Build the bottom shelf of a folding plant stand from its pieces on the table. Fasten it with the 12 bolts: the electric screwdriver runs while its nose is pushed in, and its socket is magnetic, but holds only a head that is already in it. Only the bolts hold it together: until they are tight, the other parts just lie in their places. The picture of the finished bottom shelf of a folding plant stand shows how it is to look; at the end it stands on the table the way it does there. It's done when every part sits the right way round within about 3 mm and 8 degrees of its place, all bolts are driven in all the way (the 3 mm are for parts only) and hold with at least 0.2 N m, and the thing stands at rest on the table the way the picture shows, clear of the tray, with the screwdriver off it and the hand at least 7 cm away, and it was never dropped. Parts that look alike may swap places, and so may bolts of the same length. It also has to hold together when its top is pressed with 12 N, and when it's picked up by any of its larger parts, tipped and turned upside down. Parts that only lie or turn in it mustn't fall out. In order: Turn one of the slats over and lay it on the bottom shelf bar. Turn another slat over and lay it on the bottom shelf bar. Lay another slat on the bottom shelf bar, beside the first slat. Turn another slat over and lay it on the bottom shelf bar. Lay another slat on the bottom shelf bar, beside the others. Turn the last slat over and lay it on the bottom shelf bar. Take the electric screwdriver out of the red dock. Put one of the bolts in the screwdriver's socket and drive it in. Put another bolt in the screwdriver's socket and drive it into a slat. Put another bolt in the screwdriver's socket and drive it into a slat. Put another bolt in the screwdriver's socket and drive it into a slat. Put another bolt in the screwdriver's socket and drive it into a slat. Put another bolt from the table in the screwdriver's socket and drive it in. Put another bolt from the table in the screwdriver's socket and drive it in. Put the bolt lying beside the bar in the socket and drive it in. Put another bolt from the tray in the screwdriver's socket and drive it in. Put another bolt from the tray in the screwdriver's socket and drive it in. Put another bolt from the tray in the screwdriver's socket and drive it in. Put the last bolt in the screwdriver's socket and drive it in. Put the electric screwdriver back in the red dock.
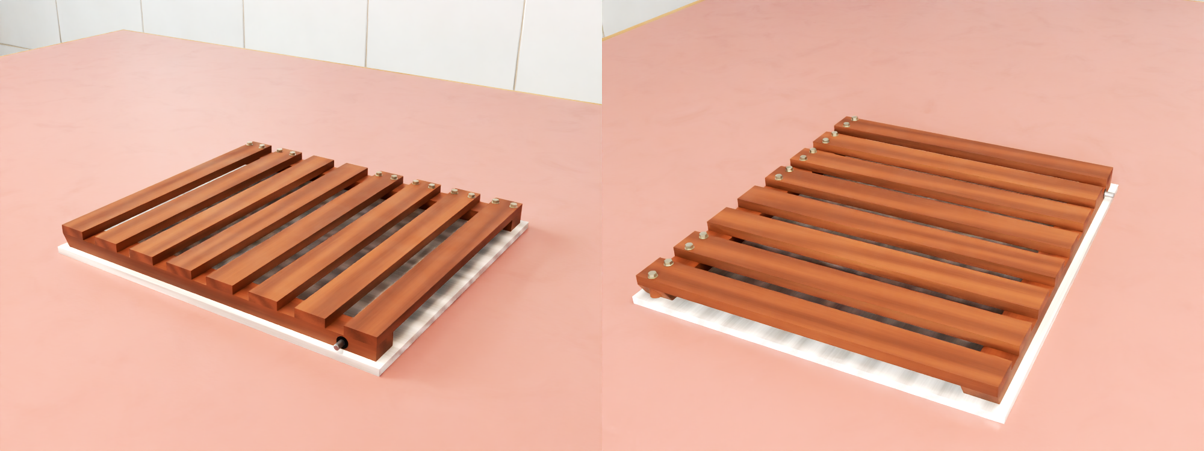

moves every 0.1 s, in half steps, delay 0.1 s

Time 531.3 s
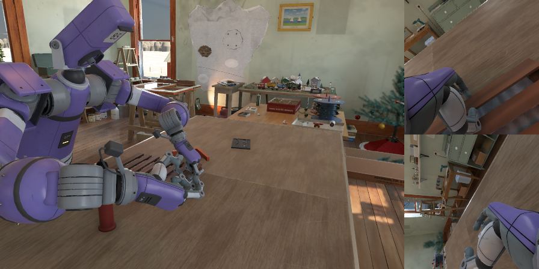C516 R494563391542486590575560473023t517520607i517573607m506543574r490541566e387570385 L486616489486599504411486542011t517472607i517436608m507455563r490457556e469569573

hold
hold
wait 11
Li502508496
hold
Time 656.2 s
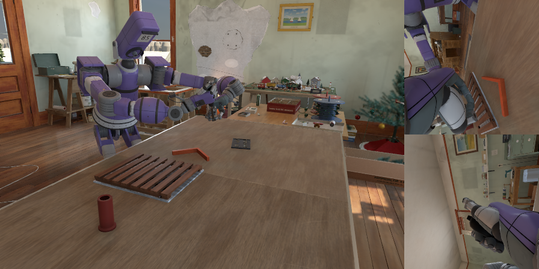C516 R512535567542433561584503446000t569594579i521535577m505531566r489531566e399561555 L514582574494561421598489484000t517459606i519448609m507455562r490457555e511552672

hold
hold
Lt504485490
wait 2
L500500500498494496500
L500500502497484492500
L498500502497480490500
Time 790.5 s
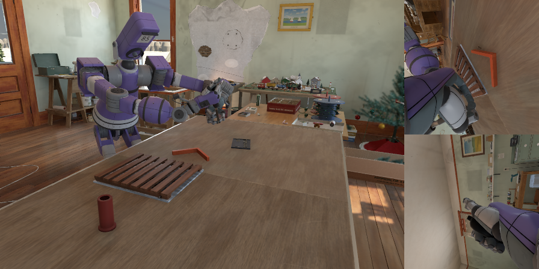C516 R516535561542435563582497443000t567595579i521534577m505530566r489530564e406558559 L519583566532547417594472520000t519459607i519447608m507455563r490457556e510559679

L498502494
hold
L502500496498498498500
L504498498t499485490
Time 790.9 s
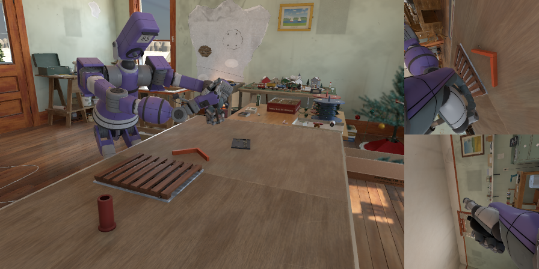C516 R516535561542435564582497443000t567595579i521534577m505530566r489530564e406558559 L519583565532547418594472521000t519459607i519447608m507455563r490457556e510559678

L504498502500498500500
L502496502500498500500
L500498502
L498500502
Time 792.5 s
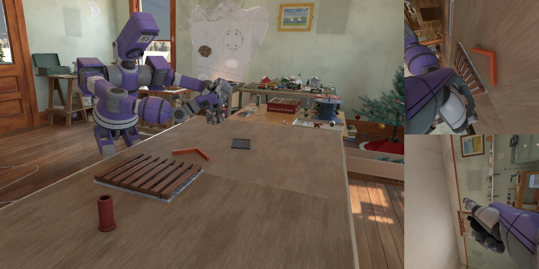C516 R516535561542435563582497443000t567595579i521534577m505530566r489530564e406558559 L520583566534546418593471523000t518459607i519447608m507455563r490457556e510559679

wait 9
L500502500
hold
hold
hold
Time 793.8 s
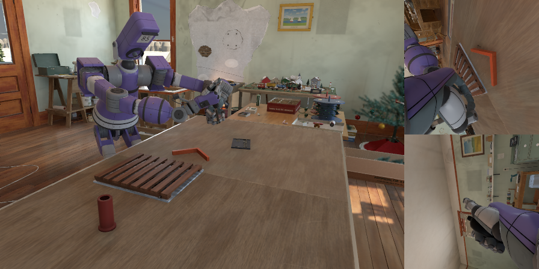C516 R516535561542435563582497443000t567595579i521534577m505530566r489530564e406558559 L520583566533546418593471522000t518459607i519447608m507455563r490457556e510559679

hold
hold
hold
hold
hold
hold
hold
hold
hold
hold
hold
hold
hold
hold
hold
hold
hold
hold
hold
hold
hold
hold
hold
hold
hold
hold
hold
hold
Rr500501498
hold
hold
hold
hold
hold
hold
hold
hold
hold
hold
hold
hold
hold
hold
hold
hold
hold
hold
hold
hold
hold
hold
hold
hold
hold
hold
hold
hold
hold
Lt502486491
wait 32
Lt502487492i503515488
Lt501490494i502513490
Lt501492496i502510493
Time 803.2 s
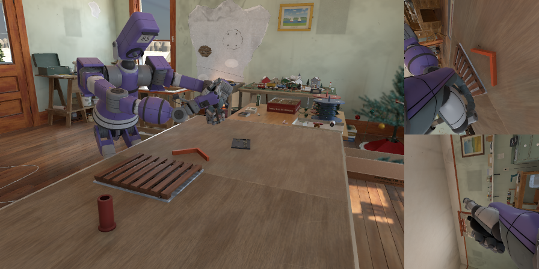C516 R516535561542435563582497443000t567595579i521534577m505530566r489530564e406558559 L520583566533547418593471522000t518459607i519447608m507455563r490457556e510559679

Lt500497499i500504498
Lt500501500i500499500
hold
Lt500502500i500498500
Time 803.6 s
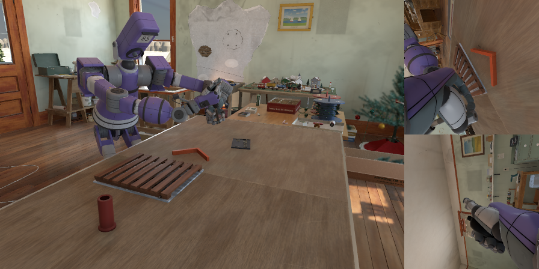C516 R516535561542435563582497443000t567595579i521534577m505530566r489530564e406558559 L520583566533547418593471522000t518460607i519447608m507455563r490457556e510559679

Lt500503500i500497500
Lt500506500i499494500m500500501r500500501
Lt500504500m500501505r500501505
Lm500501506
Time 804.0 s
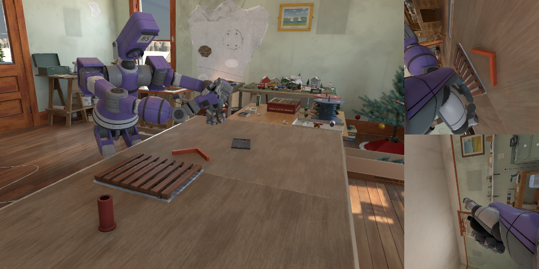C516 R516535561542435563582497443000t567595579i521534577m505530566r489530564e406558559 L520583566533547418593471522000t518463607i519444608m507455563r490457556e510559679

Lt500501500m500500506r500501505
Lm500500506r500501505
R498494498 L497494510m500500505r500501505
R496488496 L492488521i500501499m500501504r500501504
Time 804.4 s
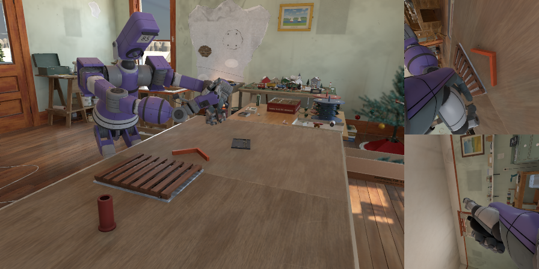C516 R516535561542435563582497443000t567595579i521534577m505530566r489530564e406558559 L519583566533547418593471522002t518466607i518440608m507456571r490459563e510559679

R495478492 L493486534502496504500t500497498i500503498r500501501e501480534
R493470489 L499490538505490510500t500494497i501505497m500500498r500500498
R483470487498500502500 L509500533509482517500t500494497i501506497m500500497r500500497
R469478488496500502500 L518510525510478521500m500500497r500500497
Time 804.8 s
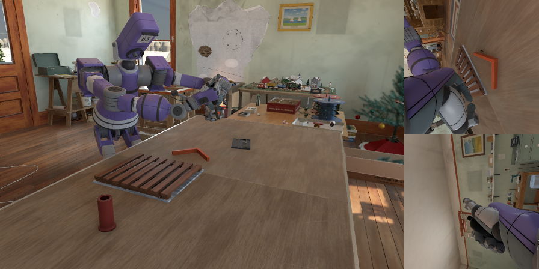C516 R515530559542435564582497443000t567595579i521534577m505530566r489530564e404556557 L519581573535550421593475526000t518462605i519444606m507457572r490459564e510555685

R453496488494502504500 L522514524512478523500m500500497r500500497
R444512494492502505500 L522514524514476523500t500504503i499496503m499500502r500500503
R438522495490500505500 L522514524514476525500
R436524497490500503500e434502469 L524514524512476523500m500501503
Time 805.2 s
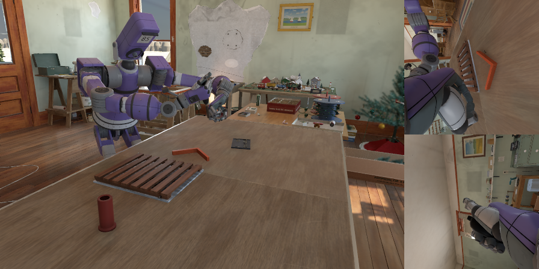C516 R505531557545439566581497442000t567595579i521534577m505530566r489530564e393556550 L524584578538564433591488541000t518461605i519445606m506457571r490460563e509554688

R436526497490500503500 L526516526512476523500m500500502
R438524497490500503500 L526516526514476523500
R438526497492500505500 L526516524514476523500m500499501
R436526495492500505500 L528514524512474523500
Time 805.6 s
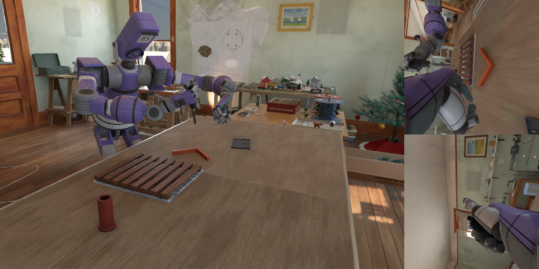C516 R491536556547445569581496441000t567595579i521534577m505530566r489530564e379557544 L529588584537576447583499556000t518464607i518442608m506457573r490459566e509553690

R436524495490500505500 L526514526512476523500
R438520495490500503500 L526516526514476523500
R438522495490500503500 L526516524514476523500
R438526493490500505500 L526516522514476523500
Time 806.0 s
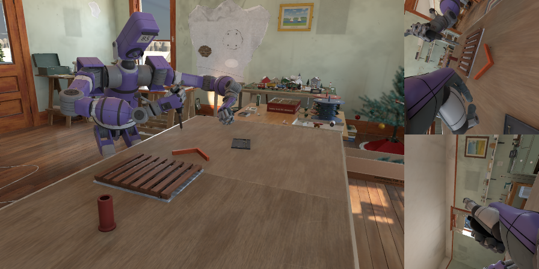C516 R478542555550451572581495441000t567595579i521534577m505530566r489530564e364558541 L535592591531587461571506570000t518464607i518442608m506456574r490459566e509552691

R438524495490500505500 L524514522512476521500
R438522497490500505500 L526516524512476523500
R440522497492500505500 L526516524512476523500
R438524495492500503500e446482502 L528516524514476523500
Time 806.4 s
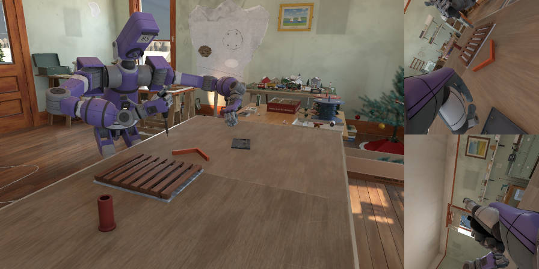C516 R465547555552458574580494441000t567595579i521534577m505530566r489530564e351556540 L540596596521594474556510582000t518464607i518442608m506456574r490459566e509553690

R438524493490500503500 L528516524514476523500
R440522493490500505500 L528516524514476521500e503494490
R442520496490500505500 L528516524512476521500
R444522498492500505500 L528516524512476523500
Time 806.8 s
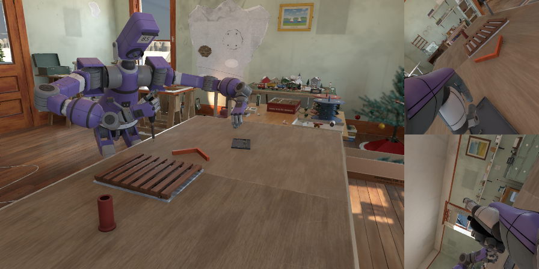C516 R452553553554465576580494440000t567595579i521534577m505530566r489530564e338553541 L546599602508599487538509592000t518464607i518442608m506456574r490459566e510553687

R452522498492500503500 L528518526514474523500
R466524497494500502500 L530516524514476521500
R478526500496498502500 L530520524512476521500
R486528501 L530528524512476523500
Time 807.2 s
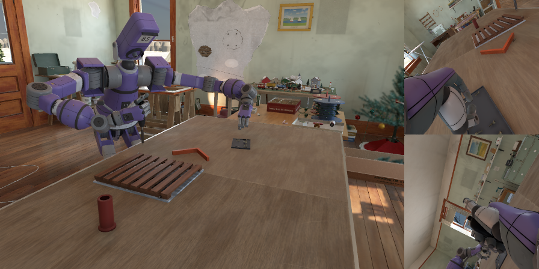C516 R442558553555470578580492440000t567595579i521534577m505530566r489530564e330552544 L551603607492600496520505598000t518464607i518442608m506456574r490459566e510553683

R492530501498500502500 L521540520511482517500
R496528500 L511548511507490509500
R500524500 L506546504504494504500
R502516500 L502534500
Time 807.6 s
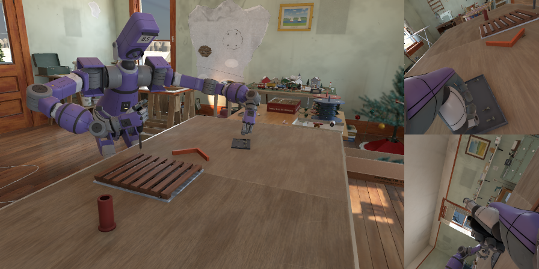C516 R441564553555471578580493440000t567595579i521534577m505530566r489530564e329554544 L555610611481598501508501600000t518464607i518442608m506456574r490459566e511556678

L500518500
hold
L498500500
R500500500
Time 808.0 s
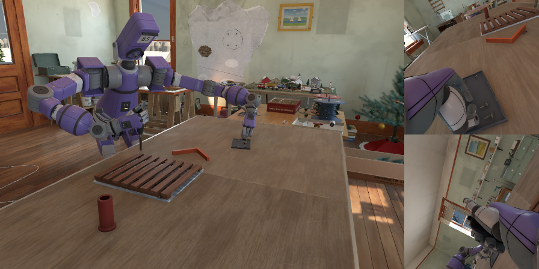C516 R441566553555471578580493440000t567595579i521534577m505530566r489530564e330555544 L555615611481598501507501600000t518464607i518442608m506456574r490459566e510558676

hold
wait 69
R500500500498502500500 L494506502500502500500
R500502500498506500500 L486514503
R500502500500504500500 L482520505500502500500
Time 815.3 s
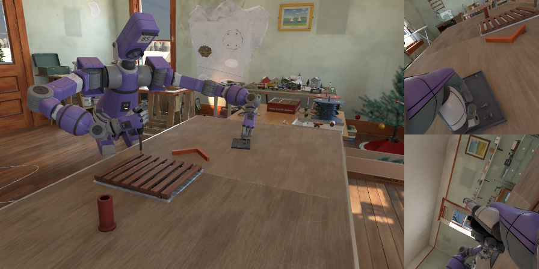C516 R441566553556471578580492440000t567595579i521534577m505530566r489530564e330555544 L554615611481598501508500600000t518464607i518442608m506456574r490459566e510558677

R500500502500500500500 L484518505500502500500
R502500502500496500500 L490516501
R500502500 L496512500
R500502500498498500500 L498512498
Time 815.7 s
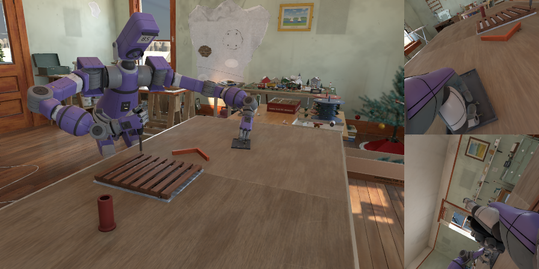C516 R441567553556470577579492439000t567595579i521534577m505530566r489530564e330556545 L551619612481598502509500600000t518464607i518442608m506456574r490459566e510559680

R498502502498498500500 L500508500
L502504500
R500500500
L500502500
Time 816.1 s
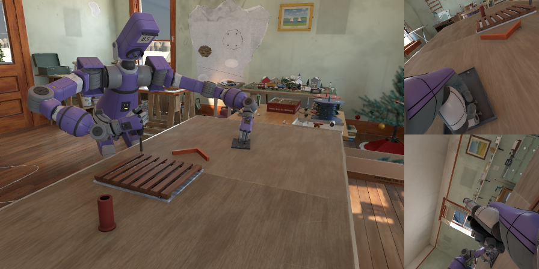C516 R441567553555470578580492441000t567595579i521534577m505530566r489530564e330556544 L551621612481598501509500600000t518464606i518442608m506456574r490459566e509560679

R500498500500500502500 Lt499501500
hold
hold
hold
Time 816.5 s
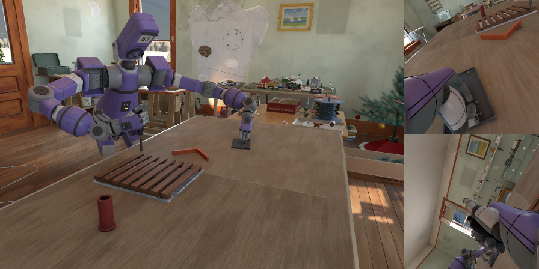C516 R441567553555470578580492441000t567595579i521534577m505530566r489530564e330556544 L551621612481598501509500600000t518464606i518442608m506456574r490459566e509560679

hold
hold
R500500500
R500502500 L500500502i500501500
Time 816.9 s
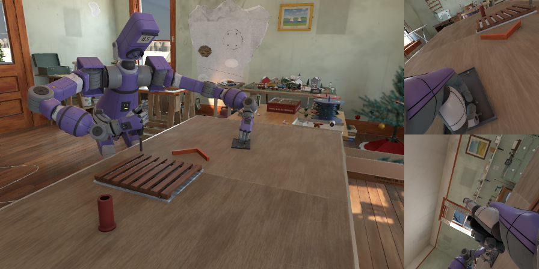C516 R441567553555470578580492441000t567595579i521534577m505530566r489530564e330556544 L551621612481598501509500600000t518464606i518442608m506456574r490459566e509560679

Lt500496500i501505500
hold
Li500505500
Lt500497500i500504500
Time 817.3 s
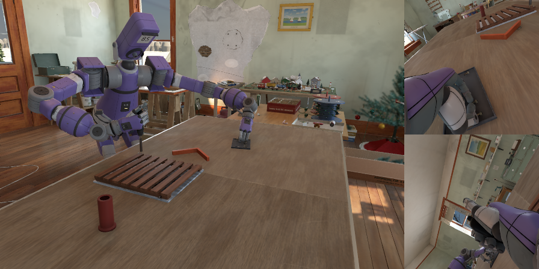C516 R441568553555470578580492441000t567595579i521534577m505530566r489530564e330556544 L551621612481598501509500600000t517461606i519446608m506456574r490459566e509560679

Lt500497500
Lt500500499i500502499
L500500500t501498497i501504497m500500498r500500498
Lt501496497i501505496m500500497r500500497
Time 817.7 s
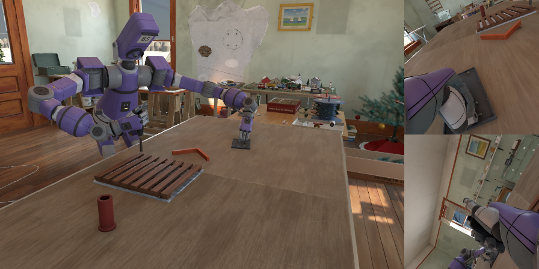C516 R441567553555470578580492441000t567595579i521534577m505530566r489530564e330556544 L551621612481598501509500600000t517460607i519447609m506456574r490459566e509560679

Lm500500497
Lt500494497i501505497m500500497r500500497
Lm500500497r500500497
Lm500500497
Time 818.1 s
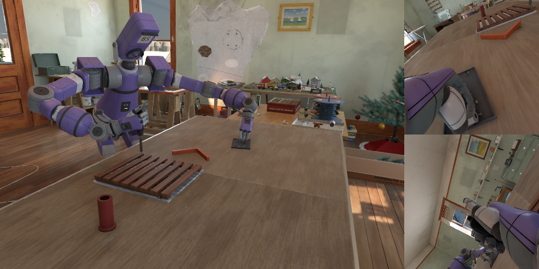C516 R441567553555470578580492441000t567595579i521534577m505530566r489530564e330556544 L551621612481598501509500600000t518461606i519448608m507456571r490459563e509560679

L500498500m500500497r500499497
L500492500m500500497
L500486500m500500497r500499497
L500482500m500500497
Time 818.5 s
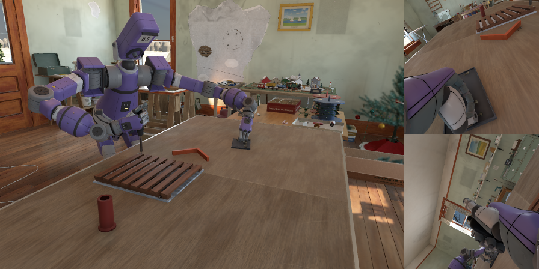C516 R441567553555470578580492441000t567595579i521534577m505530566r489530564e330556544 L551621612481598501509500600000t518460606i519448608m507456567r490459559e509560680

L500480500r500499498
L500478502m500499498
L500484502r500499499
hold
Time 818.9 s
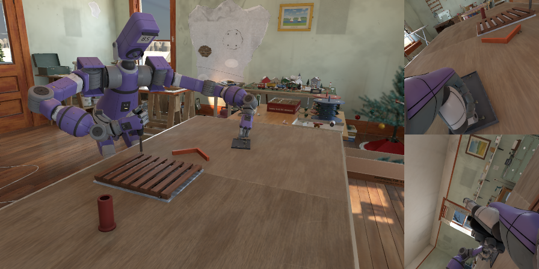C516 R441567553555470578580492441000t567595579i521534577m505530566r489530564e330556544 L551616612481598501509500600000t518460606i519448608m507456564r490458556e510558681

hold
hold
hold
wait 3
Lt501491495i502508495m500500501
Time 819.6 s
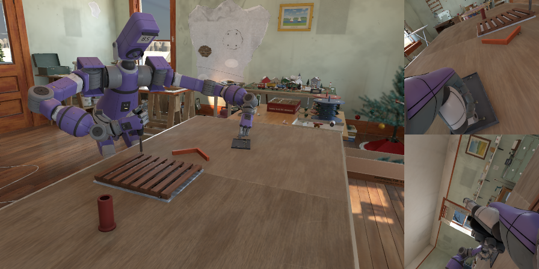C516 R441567553555470578580492441000t567595579i521534577m505530566r489530564e330556544 L551615612481598501509500600000t518460606i519448608m507455563r490457556e510558681

Lt502486492i503513492r500500501
Lt502485491i503514491
Li503515490m500500499r500499500
Lt502484490r500500499
